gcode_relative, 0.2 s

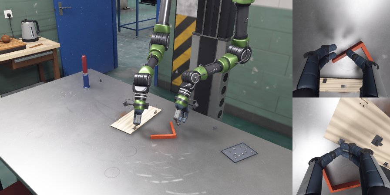R 566 -18 48, 0 -16 -99, -75 -65 10, 0, tips 0 -5 140, 12 6 143, -12 6 143. L 413 151 65, 0 -1 -100, 100 10 0, 24, tips 0 21 145, 12 -20 147, -12 -20 147. Base. Camera 1453 824 836, -67 -59 -46, -67 75 2

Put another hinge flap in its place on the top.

T1 G91 G1 X0.6 Y0.3 Z-0.7 A0.0 B0.0 C0.0 S13.9
T1 M100 (thumb) 0.0 -1.1 0.4
